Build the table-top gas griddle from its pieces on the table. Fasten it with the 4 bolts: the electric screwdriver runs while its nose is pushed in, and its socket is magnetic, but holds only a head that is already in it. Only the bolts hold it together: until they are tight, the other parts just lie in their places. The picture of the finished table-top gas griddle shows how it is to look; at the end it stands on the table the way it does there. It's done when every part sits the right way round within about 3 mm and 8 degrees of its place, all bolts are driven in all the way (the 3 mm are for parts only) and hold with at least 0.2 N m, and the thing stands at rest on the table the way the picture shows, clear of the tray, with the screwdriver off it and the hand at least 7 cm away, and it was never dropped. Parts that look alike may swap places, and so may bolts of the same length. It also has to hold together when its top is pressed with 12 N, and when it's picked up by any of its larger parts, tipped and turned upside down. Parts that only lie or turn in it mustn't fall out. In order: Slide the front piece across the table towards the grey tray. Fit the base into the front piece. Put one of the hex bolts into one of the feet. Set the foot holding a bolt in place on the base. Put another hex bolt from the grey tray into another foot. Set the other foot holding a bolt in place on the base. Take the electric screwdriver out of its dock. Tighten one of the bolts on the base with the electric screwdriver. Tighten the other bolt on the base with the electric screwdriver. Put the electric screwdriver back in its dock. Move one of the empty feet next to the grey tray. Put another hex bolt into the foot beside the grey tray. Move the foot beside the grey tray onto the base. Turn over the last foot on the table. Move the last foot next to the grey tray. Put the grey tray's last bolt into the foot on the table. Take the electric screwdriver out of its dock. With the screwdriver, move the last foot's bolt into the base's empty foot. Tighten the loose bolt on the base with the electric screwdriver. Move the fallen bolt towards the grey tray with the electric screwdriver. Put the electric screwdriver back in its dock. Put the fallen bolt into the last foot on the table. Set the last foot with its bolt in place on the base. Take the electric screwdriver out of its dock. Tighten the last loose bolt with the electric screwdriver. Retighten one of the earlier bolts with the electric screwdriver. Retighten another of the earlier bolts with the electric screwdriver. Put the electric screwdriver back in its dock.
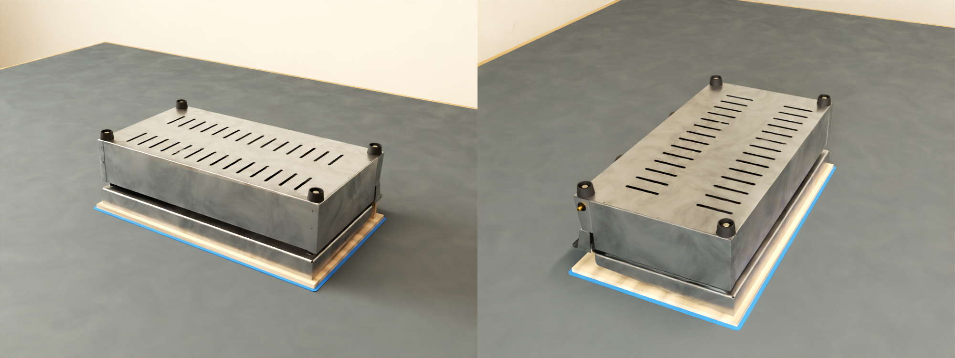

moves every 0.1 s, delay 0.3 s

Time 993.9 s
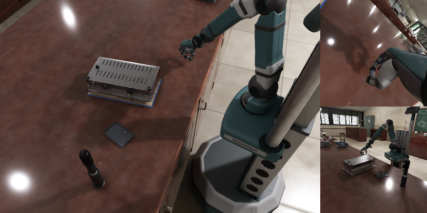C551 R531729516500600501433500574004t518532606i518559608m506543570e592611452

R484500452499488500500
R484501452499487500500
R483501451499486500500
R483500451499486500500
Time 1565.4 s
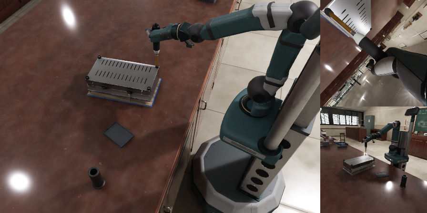C551 R489664498452514587414513450000t535561604i520535571m505534570e613614434

R500493500
hold
hold
hold
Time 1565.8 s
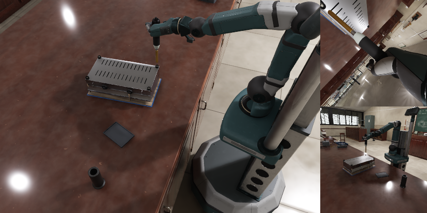C551 R489658498452513587414513451000t535561604i520535571m505534570e615614433

hold
hold
hold
hold
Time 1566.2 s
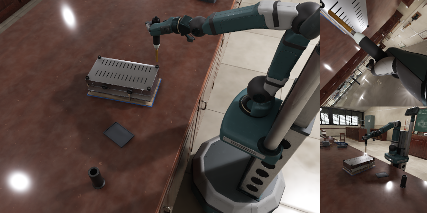C551 R489658498452513587414513451000t535561604i520535571m505534570e615614433

hold
hold
hold
hold
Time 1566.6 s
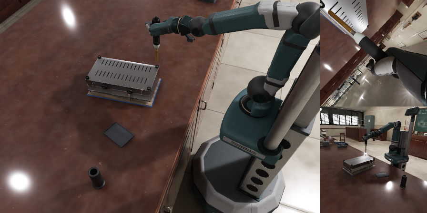C551 R489658498452513587414513451000t535561604i520535571m505534570e615614433

hold
hold
hold
hold
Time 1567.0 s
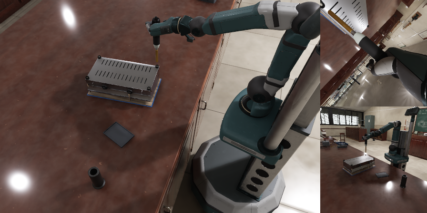C551 R489658498452513587414513451000t535561604i520535571m505534570e615614433

Rm501509486
hold
hold
hold
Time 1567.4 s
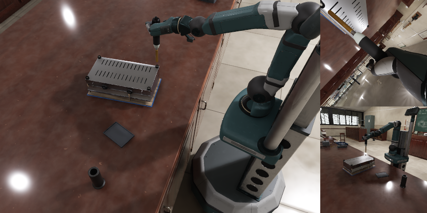C551 R489658498452513587414513451000t535561604i520535571m506534571e615614433

Rm500509485
hold
hold
hold
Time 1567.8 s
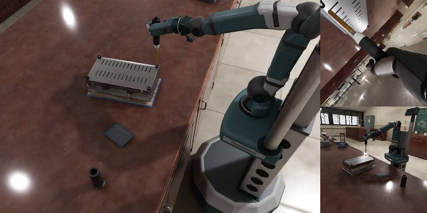C551 R489658498452513587414513451000t535561604i520535571m506534571e615614433

hold
hold
hold
hold
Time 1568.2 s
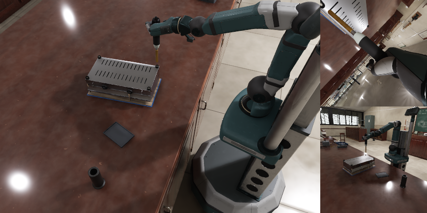C551 R489658498452513587414513451000t535561604i520535571m506534571e615614433

hold
Ri501511485
Rm500509485
hold
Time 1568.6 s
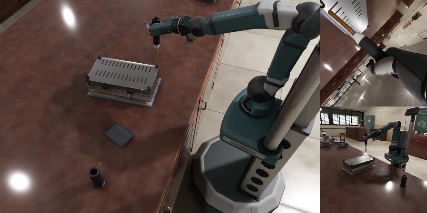C551 R489658498452513587414513451000t535561604i520535571m506534571e615614433

hold
hold
hold
hold
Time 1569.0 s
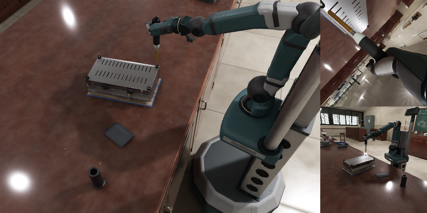C551 R489658498452513587414513451000t535561604i519535571m505534571e615614433

hold
hold
hold
hold
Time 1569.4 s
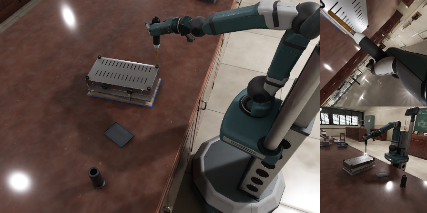C551 R489658498452513587414513451000t535561604i519535571m505534571e615614433

hold
hold
hold
hold
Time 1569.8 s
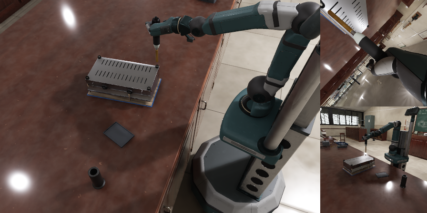C551 R489658498452513587414513451000t535561604i519535571m505534571e615614433

hold
hold
hold
Ri502511485
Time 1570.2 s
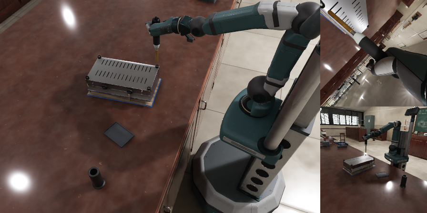C551 R489658498452513587414513451000t535561604i519535571m505534571e615614433

hold
hold
hold
hold
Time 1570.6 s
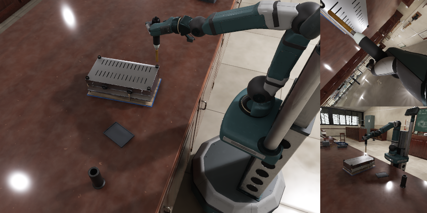C551 R489658498452513587414513451000t535561604i520535571m505534571e615614433

hold
hold
hold
hold
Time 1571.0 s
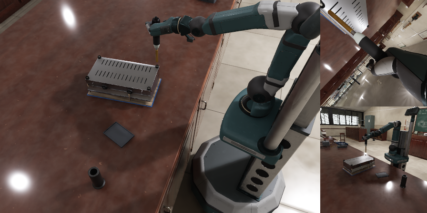C551 R489658498452513587414513451000t535561604i520535571m505534571e615614433

hold
hold
hold
hold
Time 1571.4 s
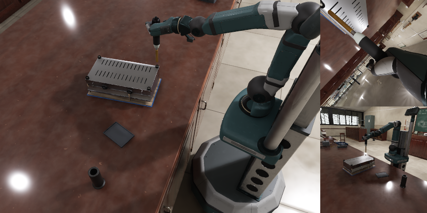C551 R489658498452513587414513451000t535561604i520535571m505534571e615614433

hold
hold
hold
hold
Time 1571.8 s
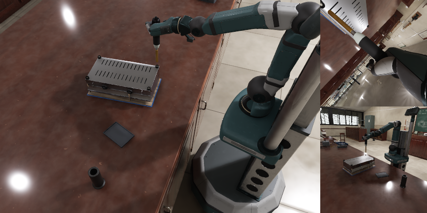C551 R489658498452513587414513451000t535561604i520535571m505534571e615614433

hold
hold
hold
hold
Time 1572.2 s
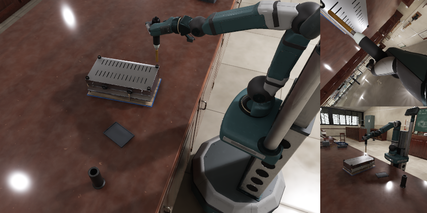C551 R489658498452513587414513451000t535561604i520535571m505534571e615614433

hold
hold
hold
hold
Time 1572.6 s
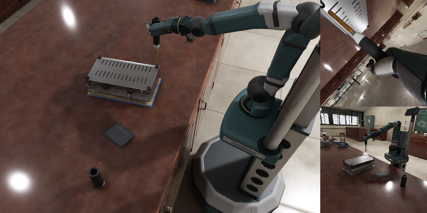C551 R489658498452513587414513451000t535561604i520535571m505534571e615614433

hold
hold
Rm500509485
hold
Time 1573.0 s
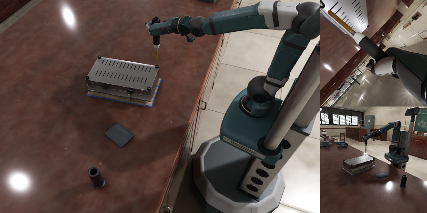C551 R489658498452513587414513451000t535561604i520535571m505534571e615614433

hold
hold
hold
hold
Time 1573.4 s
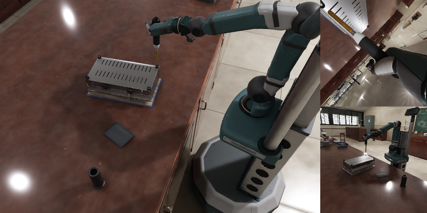C551 R489658498452513587414513451000t535561604i520535571m505534571e615614433

hold
hold
hold
hold
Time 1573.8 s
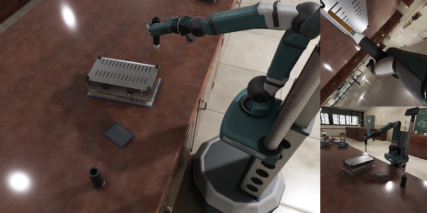C551 R489658498452513587414513451000t535561604i520535571m505534571e615614433

hold
hold
hold
hold
